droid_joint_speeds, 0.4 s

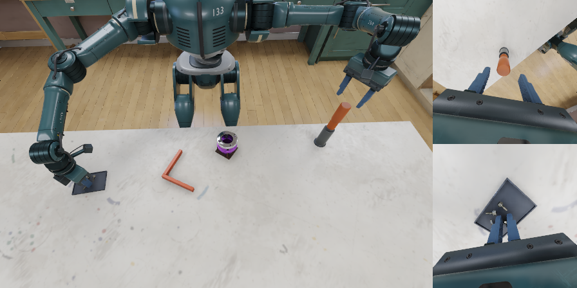R joints 77 47 -90 53 -91 77 -145, 563 -433 20, 1 0 -100, 48 88 1, 11. L joints 109 80 -91 95 -85 108 -39, 399 473 255, 0 0 -100, -82 -58 0, 61. Torso joints 330. Base. Camera 882 43 724, -56 0 -83, 2 100 -1

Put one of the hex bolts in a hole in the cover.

[0.14, 0.07, 0.04, 0.13, 0.03, 0.18, 0.13, 1.00, 0.00, 0.00, 0.00, 0.00, 0.00, 0.00, 0.00, 0.44, 0.000, 0.000, 0.000, 0.000]
